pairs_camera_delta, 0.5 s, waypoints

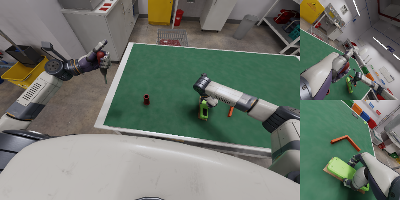R 387 26 702, 1 48 88, 96 25 -15, 44, tips 16 19 124, 24 78 125, 6 78 125, -10 43 56, -22 42 51. L -162 -166 429, 95 27 -15, -31 83 -47, 0, tips 65 -96 79, 21 -37 78, 5 -32 70, -11 -28 63, -28 -41 74. Base. Head 9 60. Camera 658, 0 -50 -87

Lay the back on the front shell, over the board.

R: position x=+2 y=+4 z=-2 rotation rx=+0.0 ry=-0.4 rz=-0.7 grip=-15 thumb thumb_x=+3 thumb_y=+28 thumb_z=-8 index index_x=-1 index_y=-15 index_z=-2 middle middle_x=-1 middle_y=-14 middle_z=-4 ring ring_x=+0 ring_y=+0 ring_z=+0 little little_x=+1 little_y=-1 little_z=+1 | L: position x=+0 y=+0 z=-1 rotation rx=+0.1 ry=-0.3 rz=+0.2 thumb thumb_x=-1 thumb_y=+0 thumb_z=+1 index index_x=+0 index_y=-1 index_z=-4 middle middle_x=+0 middle_y=-1 middle_z=-4 ring ring_x=+0 ring_y=-1 ring_z=-2 little little_x=+0 little_y=-1 little_z=-2 | base forward=+0 left=+0 turn_left=+0.0 | head pan=-0.1 tilt=+0.0
